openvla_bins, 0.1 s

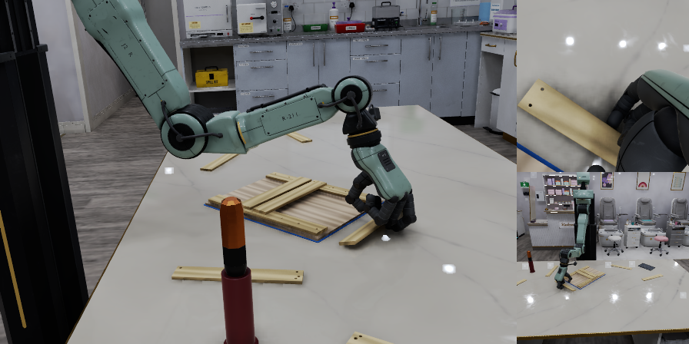R 233 98 1044, -21 83 52, 71 49 -50, 31, tips 21 22 131, 22 91 130, 8 52 89, -13 48 79. Base. Camera 445, -5 -95 -32

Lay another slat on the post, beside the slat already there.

128 125 127 125 130 124 69 128 128 128 128 128 128 128 128 128 128 128 128 128 128 128
